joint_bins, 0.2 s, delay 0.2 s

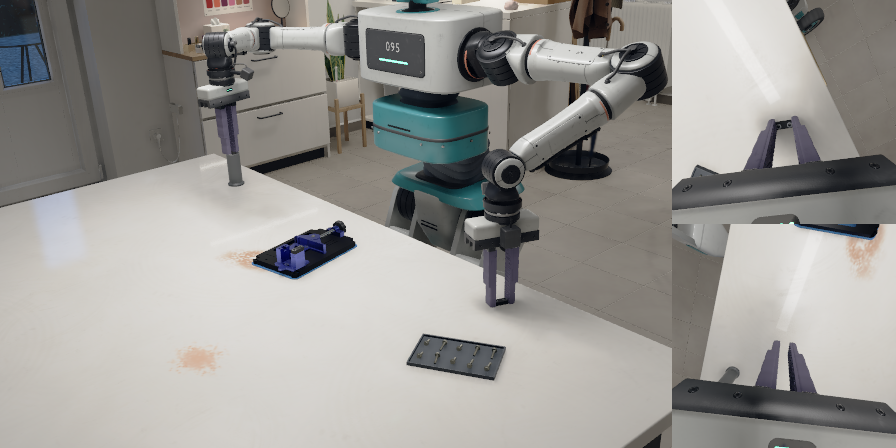R joints 89 67 -83 110 -88 96 -59, 420 -330 178, 0 0 -100, 98 20 0, 15. L joints 52 95 -82 117 -101 62 -87, 292 462 13, 0 1 -100, -93 37 0, 28. Torso joints 342. Base. Camera 1251 1300 703, -53 -76 -38, -80 59 -6

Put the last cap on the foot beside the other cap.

128 128 128 128 128 128 128 30 132 132 134 133 133 136 128 0 128 128 128 128
